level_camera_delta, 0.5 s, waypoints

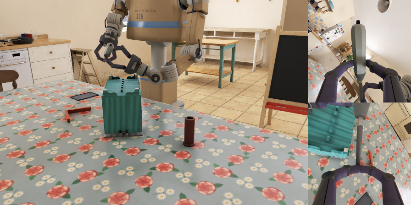R -258 230 1270, -22 84 -50, -92 -35 -17, 0, tips 0 -6 129, 0 4 130. L -204 166 1146, -87 -49 -4, 40 -75 53, 23, tips 0 20 145, 0 -20 146. Base. Camera 494, 0 33 94, 100 1 0

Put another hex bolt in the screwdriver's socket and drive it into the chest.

R500500500500500500511t500492501i500509501 L500499500500500500485t500473487i500538479
